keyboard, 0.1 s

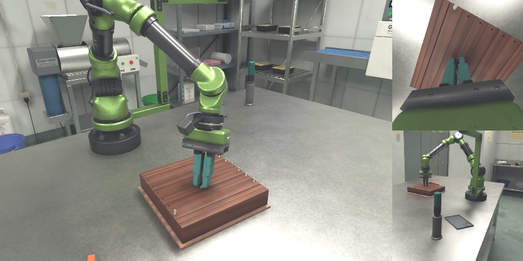R 8 367 536, -11 96 -25, -92 -1 39, 11. Camera 432, -1 41 91, 100 2 0

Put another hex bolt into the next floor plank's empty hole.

> d1 r1 w3 k7 j3
